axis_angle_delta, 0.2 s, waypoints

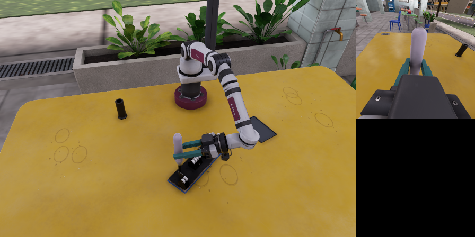R 481 -153 167, -20 -93 -31, -98 22 -1, 29. Camera 1053 -237 860, -73 11 -68, 18 98 -2

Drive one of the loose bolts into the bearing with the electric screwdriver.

position: 0.0 0.1 0.0; rotation: -0.73 -0.42 0.54 0.2; gripper: 0.0
